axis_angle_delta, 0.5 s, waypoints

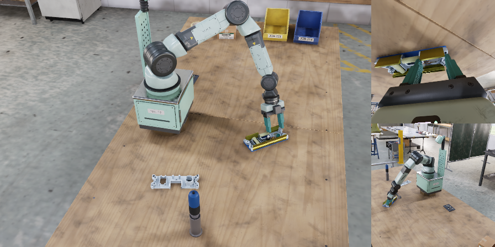R 503 35 39, 22 -29 -93, 78 62 -1, 57. Camera 523 -1309 1183, -24 72 -65, 96 27 -5

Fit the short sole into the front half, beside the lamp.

position: 0.1 -0.1 -0.2; rotation: 0.96 0.28 -0.10 1.0; gripper: 4.7
